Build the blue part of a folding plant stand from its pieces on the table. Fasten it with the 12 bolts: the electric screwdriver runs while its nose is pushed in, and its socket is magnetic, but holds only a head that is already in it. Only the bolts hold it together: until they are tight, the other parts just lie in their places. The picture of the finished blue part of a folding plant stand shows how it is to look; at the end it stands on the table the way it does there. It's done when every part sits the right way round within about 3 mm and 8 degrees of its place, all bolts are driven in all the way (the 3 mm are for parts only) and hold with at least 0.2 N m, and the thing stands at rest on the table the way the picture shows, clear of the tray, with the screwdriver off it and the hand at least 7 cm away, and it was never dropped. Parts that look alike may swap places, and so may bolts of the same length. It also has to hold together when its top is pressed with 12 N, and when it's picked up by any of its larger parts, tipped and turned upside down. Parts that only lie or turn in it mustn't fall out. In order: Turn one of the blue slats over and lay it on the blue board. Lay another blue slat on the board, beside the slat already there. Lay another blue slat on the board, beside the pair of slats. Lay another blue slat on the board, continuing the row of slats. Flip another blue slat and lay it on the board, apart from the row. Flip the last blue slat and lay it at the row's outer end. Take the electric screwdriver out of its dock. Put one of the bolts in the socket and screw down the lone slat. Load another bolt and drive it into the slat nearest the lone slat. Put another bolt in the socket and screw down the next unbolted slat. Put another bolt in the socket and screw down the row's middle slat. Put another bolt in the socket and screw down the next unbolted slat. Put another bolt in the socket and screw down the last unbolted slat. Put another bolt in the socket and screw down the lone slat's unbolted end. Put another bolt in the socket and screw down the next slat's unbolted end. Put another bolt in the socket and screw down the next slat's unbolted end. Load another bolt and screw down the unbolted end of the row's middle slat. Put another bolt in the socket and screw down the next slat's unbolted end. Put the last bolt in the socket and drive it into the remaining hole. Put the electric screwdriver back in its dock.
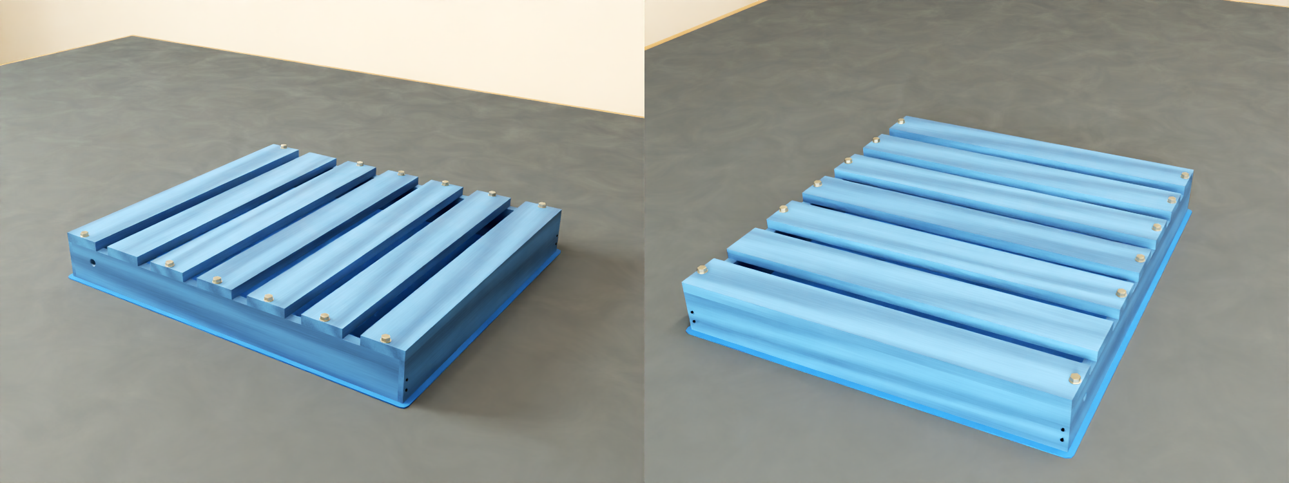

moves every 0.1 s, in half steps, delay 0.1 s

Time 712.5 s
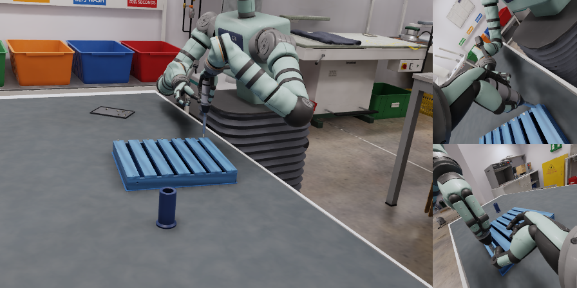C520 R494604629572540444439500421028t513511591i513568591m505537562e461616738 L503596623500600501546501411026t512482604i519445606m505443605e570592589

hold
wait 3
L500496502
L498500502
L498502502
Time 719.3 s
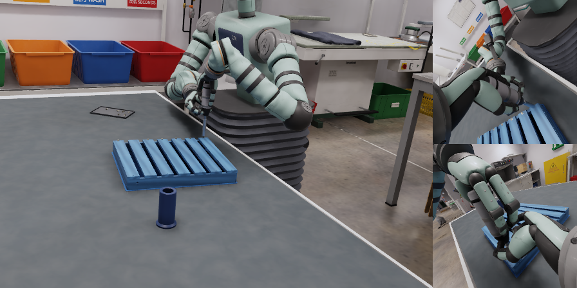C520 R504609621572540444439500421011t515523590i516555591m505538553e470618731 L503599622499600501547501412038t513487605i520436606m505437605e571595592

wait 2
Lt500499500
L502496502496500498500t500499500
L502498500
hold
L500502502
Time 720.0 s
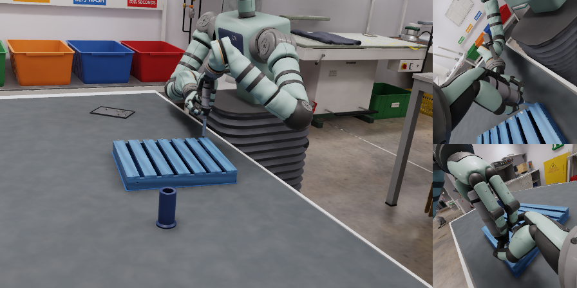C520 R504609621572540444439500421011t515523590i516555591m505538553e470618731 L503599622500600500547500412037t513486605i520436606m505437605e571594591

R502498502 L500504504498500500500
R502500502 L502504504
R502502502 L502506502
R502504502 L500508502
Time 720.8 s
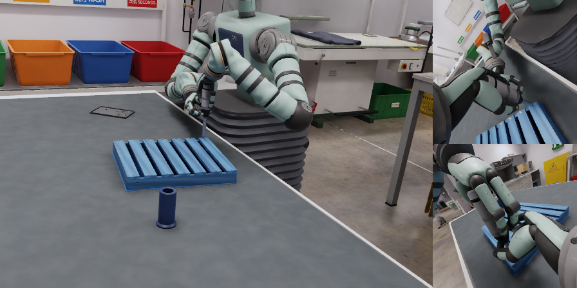C520 R504611621572540444439500421011t515523590i517555591m505538553e470618732 L503601622500600499547499412037t513486605i520436606m505437605e571596592

R502498500 Li500506500m500505500
Li500506500
Li500507500m500505500
Li500502499m500505500
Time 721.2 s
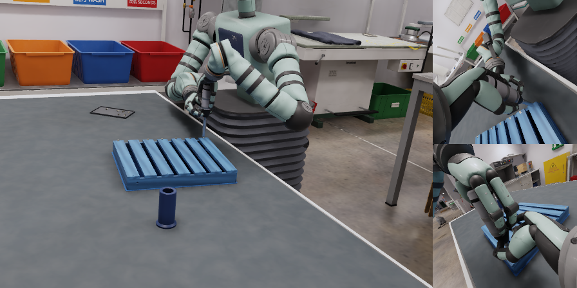C520 R504611621572540444439500421011t515523590i517555591m505538553e470618732 L503601622500600499547499412033t513486605i520441606m505441605e571596592

Lt500496500i500504499m500501500
R500498502 L500504500t501485498i499508498m500505498
Lt502477494i498513496m500510495
R502498500 Lt502476493i498515496m500512495
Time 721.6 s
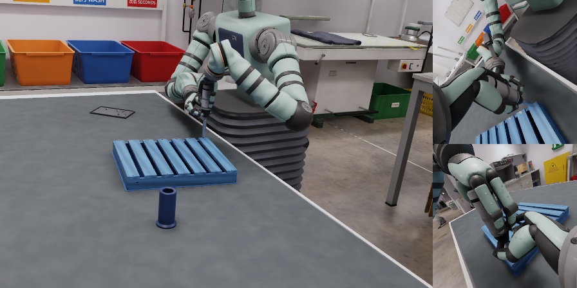C520 R504611621572540444439500421011t515523590i517555591m505538553e470618732 L503601622500600499547500412027t513482604i520443606m505442605e571596592

R502498502 Lt502476492i498517495m499514495
L502504502
R502500502
Rt502512495 Lm500513495
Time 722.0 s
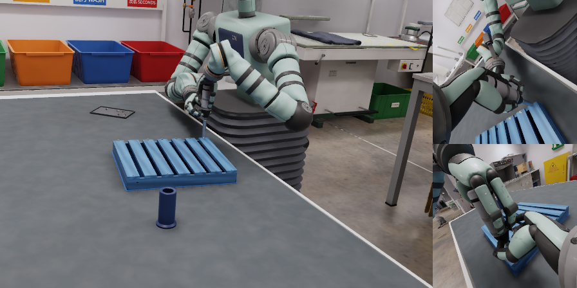C520 R504611621572540444439500421011t515523590i517555591m505538553e470618732 L503601622500600499547500412026t513482604i521444606m505443605e571596592

hold
hold
R502498500 L500504500
hold
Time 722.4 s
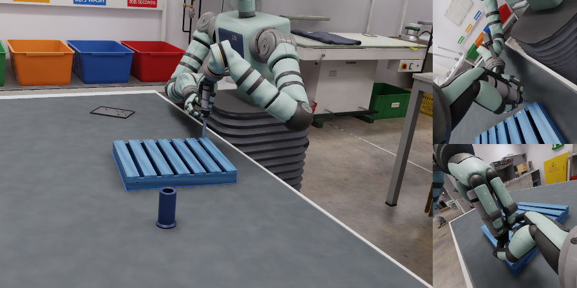C520 R504612621572540444439500421011t515523590i517555591m505538553e470618732 L503601622500600499547500412026t513482604i521444606m505443605e571596593

R502498502 L502504502
hold
hold
hold
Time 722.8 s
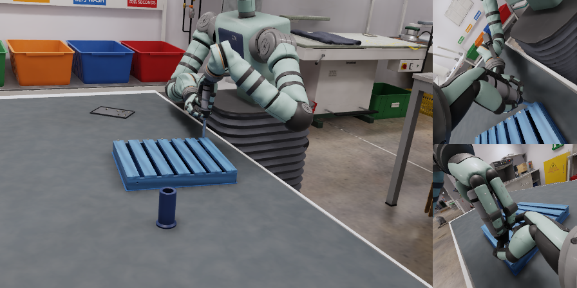C520 R504612621572540444439500421011t515523590i517555591m505538553e470618732 L503602622499600499547500412026t513482604i521444606m505443605e571597593

R502498500
L500504500
hold
R502498500
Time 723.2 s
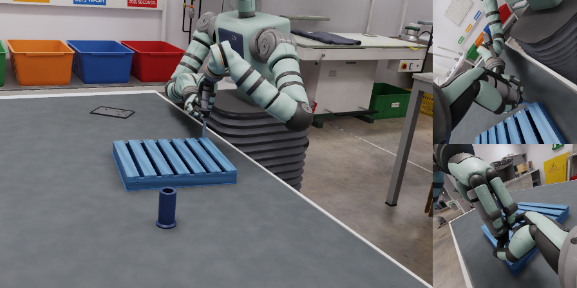C520 R504612621572540444439500421011t515523590i517555591m505538553e470618732 L503602622500600500547500412026t513482604i521444606m505443605e571597593

R502498502 L502504502
hold
R502498500
L500504500
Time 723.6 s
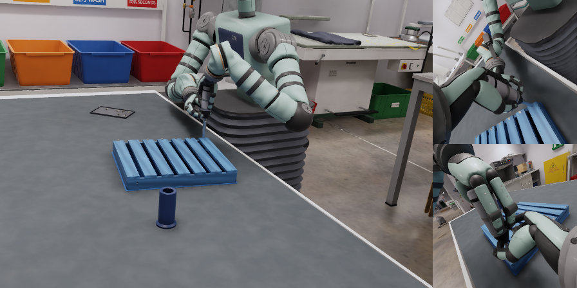C520 R504612621572540444439500421011t515523590i517555591m505538553e470618732 L503602622500600499547500412026t513482604i521444606m505443605e571597593

R500500502i500487494
hold
hold
Lt503476493
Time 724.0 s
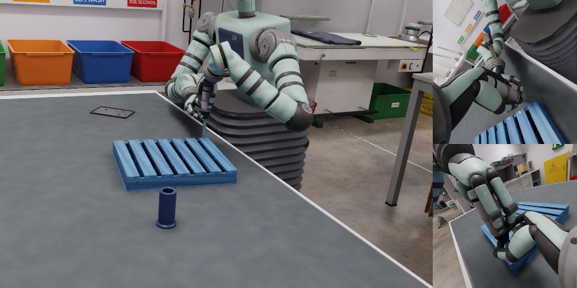C520 R504612621572540444439500421011t515523590i515554591m505538553e470618732 L503602622500600500547500412026t513482604i521444606m505443605e571597593

R502498502
hold
hold
hold
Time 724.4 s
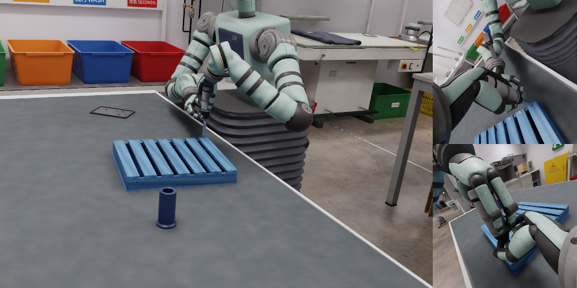C520 R504612621572540444439500421010t515523590i514555591m505538553e470618732 L503602622500600499547500412026t515482604i521444606m505444605e571597593

Li497517494m500512495
hold
hold
hold
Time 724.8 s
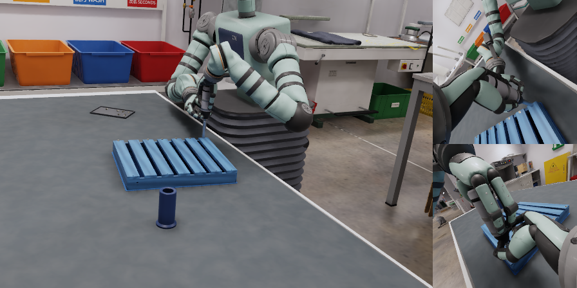C520 R504612621572540444439500421010t515523590i515555591m505538553e470619732 L503602622500600500547500412026t514482604i521444606m505444605e571597593

hold
hold
Lt501476492
hold
Rt501511495
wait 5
Lt501476493
hold
hold
hold
hold
Lt500475492
hold
hold
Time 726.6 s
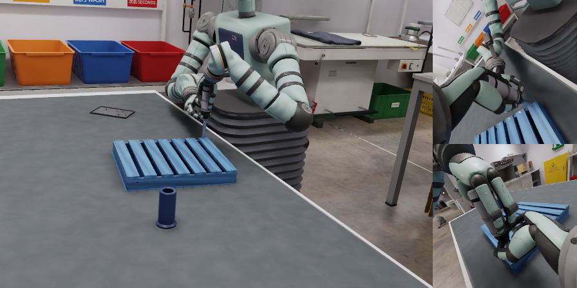C520 R504612621572540444439500421010t515523590i515555591m505538553e470619732 L503602622500600500547500412026t513482604i521444606m505444605e571597593

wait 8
Lt502476493
hold
hold
hold
Rt501511495
hold
hold
Li496517494
hold
hold
hold
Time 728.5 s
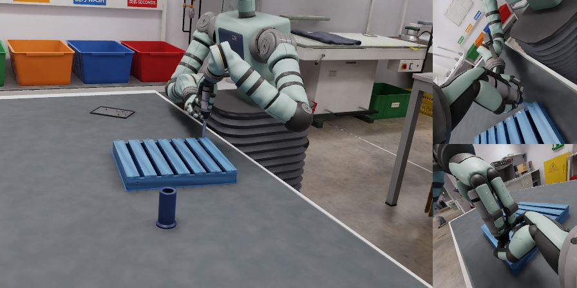C520 R504612621572540444439500421010t515523590i515555591m505538553e470619732 L503602622500600500547500411026t513482604i519444606m505444605e571597593

Li498517495
hold
hold
Lt501475492i498517494
hold
hold
hold
Rt500511495
hold
hold
hold
hold
hold
hold
hold
hold
hold
hold
hold
hold
hold
hold
hold
hold
hold
Lt501476493
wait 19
Lt500476493
hold
hold
hold
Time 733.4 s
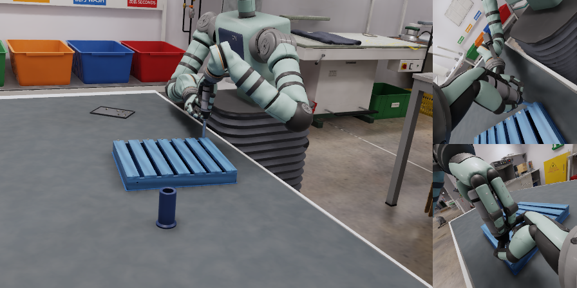C520 R504612621572540444439500421010t514523590i515555591m505538553e470619732 L503602622500600500547500412026t513482604i520444606m505444605e571597593

hold
hold
hold
hold
Rt500511495
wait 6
R500496502t500509496i502489495 L502500500t501476493
Rt500504499i501496499 L502496500
R500494502t500499500i500501500 L500496500
R496494504 L500496500
R490492508t500498500i500501500 L502496500498502502500
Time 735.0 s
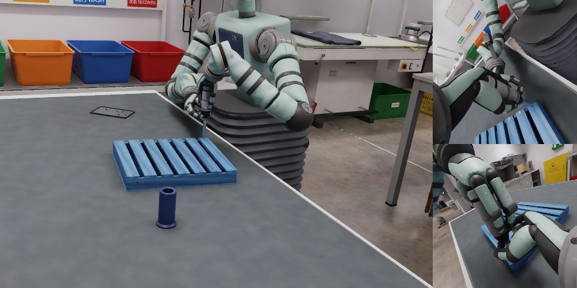C520 R503612621572540444439500421012t514522590i515556592m505538553e470618732 L503602622500600500547500412026t513482604i520444606m505444605e571596592

R480486518t500497500i500502500 L506498496502502506500
R470482528502502500500t499495500i499505500m500500501e466492522 L510502494504500508500
R456482540506504502500t499490501i499510500m500499504 L516504490508500514500
R446486550510508504500t499492500m500500505 L522504484512500520500
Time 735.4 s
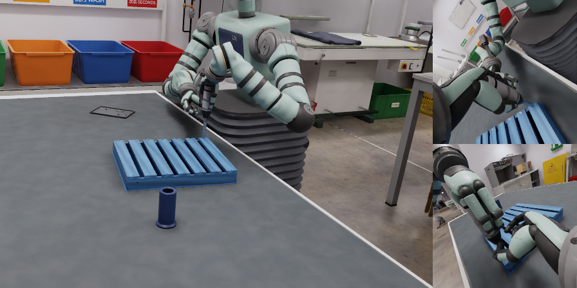C520 R498609626571542444438501422018t514518590i514560592m505538553e463617737 L504601621495600504546506411026t513482604i520444606m505444605e575600596

R442494558514512506500i499506500m500500505 L526506482516500522500
R438504564520516508500m500500505 L528508480516500522500e532544550
R434510566524520510500m500499504 L526508482514500522500
R430512565526520510500t500501500i500497500m500499503 L522506484512500518500
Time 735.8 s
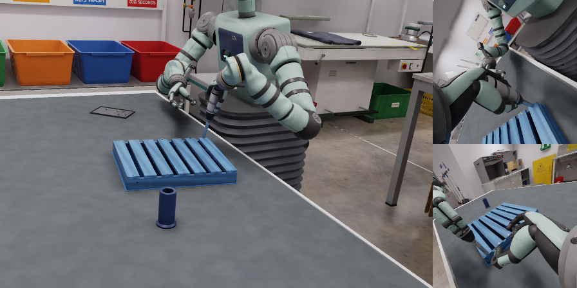C520 R484610639563552442429507429028t513511590i513567592m505537560e457616747 L509602618478596517543525413026t513482604i520444606m505444605e583609606

R432512568526520510500t501505500i501495500 L516502488508500514500
R432512568526520510500i501495500m500500501 L510496494504500508500
R432514568526522512500i501495500 L508484496
R432514566526522512500t500502500i500495500 L508474496500500500500
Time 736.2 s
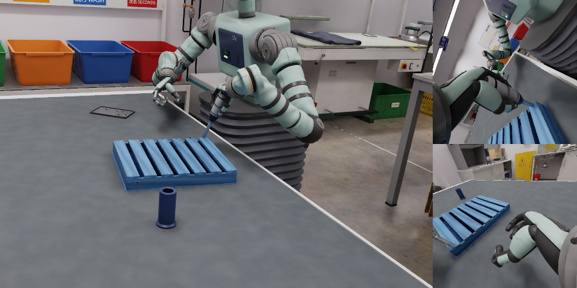C520 R468613653549567445419513443021t514515590i514562592m505536562e451613757 L512602615469592523541535415026t512482604i520444606m505444605e585610609

R432514566526520510500i500495500 L510466496
R432512568526520510500t500502500i500495500 L512464496
R432512568526520512500t501503500i501495500 L510470496
R432512566526522512500t501504500i501495500 L506478498
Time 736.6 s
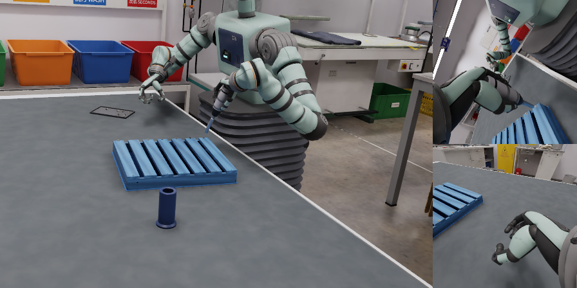C520 R452617668535581452410515460016t514518591i514556592m505536562e446608767 L514596614469592523541535416026t512483604i520445606m505444605e587605605

R432512566528522510500t501504500i501495500 L502486500t503475493e494500496
R432512566528522510500t500504500i500495500
R432514566526522512500t500504500i500495500
R432516566526520512500t500504500i500497500
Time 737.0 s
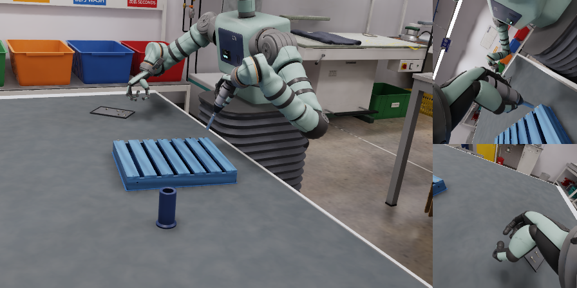C520 R437621682521591465403514478008t515522591i515550592m505536562e443602774 L514594613469592523541535415026t512483604i520445606m505444605e587605605

R432516566526520510500t500504500e484470526 Lt503474492
R432514566526522510500t500504500
R432514566526522510500t500504500 L502496502
R432514564526520512500t500504500
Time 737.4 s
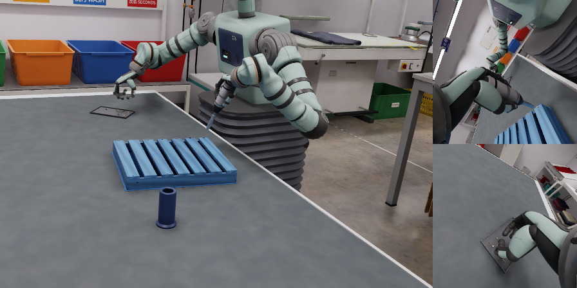C520 R421625697509598481400509496003t515527591i515548592m505536562e440596780 L514594613469592523541535416026t512483604i520445606m505444605e587605605

R440512558524518510500t500501499i500498499
R448510548520516508500t500504497i501494497m500500498
R462508536514512508500t501508495i502491495m500500497
R478506524510508506500
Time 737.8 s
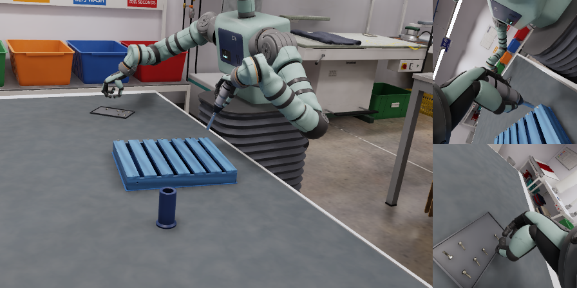C520 R408628709501600496401502510000t515531589i516545590m505536561e439593782 L514594613469592523541535415026t512483604i520445606m505444605e587605605

R490502512t500499502i499505502m500500502
R498498504
hold
hold
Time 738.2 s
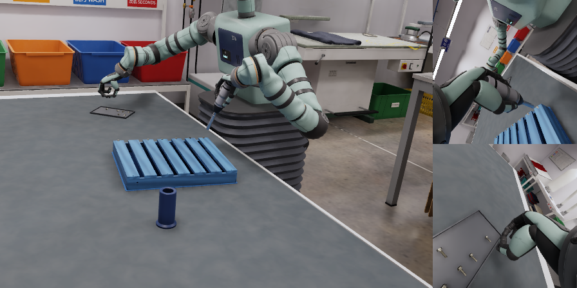C520 R405629711499600499401499513000t515532590i516547591m505536562e439593782 L514594613469592523541535415026t512483604i520445606m505444605e587605605

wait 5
R502498502
R502504500
R500514498
R500526496500502500500
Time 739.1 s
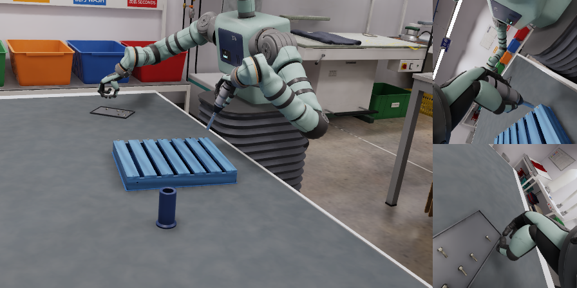C520 R405630710499600499401499513000t515532590i515548591m505536562e439594781 L514594613469592523541535415026t512483604i520445606m505444605e587605605

R500532494
R498530496
R500526496
R502518500 Lt504474492
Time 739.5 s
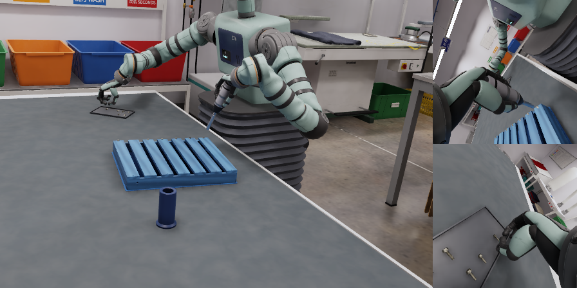C520 R405637709500600500401500514000t515532590i515548591m505536562e441597780 L514594613469592523541535415026t512483604i520445606m505444605e587605605

R502510502
R502506502
hold
R500500502 Lt502474492
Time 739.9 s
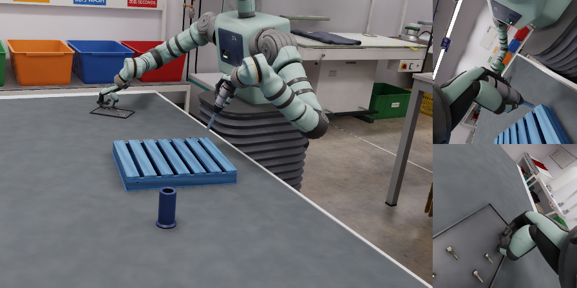C520 R405640709499600499401499513000t515532590i515548591m505536562e441598780 L514594613469592523541535415026t513483604i520445606m505444605e587605605

hold
hold
Ri500500501
hold
R502498502
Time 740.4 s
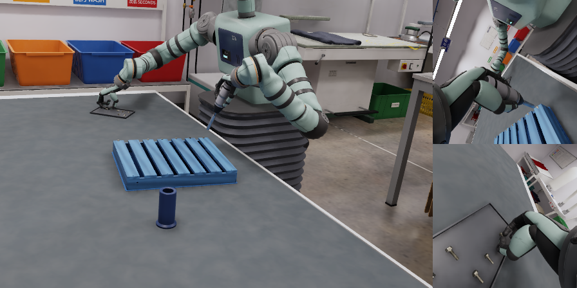C520 R405640709499600499401499513000t515531590i516548592m505536562e441598780 L514594613469592523541535415026t513483604i520445606m505444605e587605605

R502500502t500501500i500499501
Rt500505500i500495500
hold
Rt500504500
Rt500500499i500499499
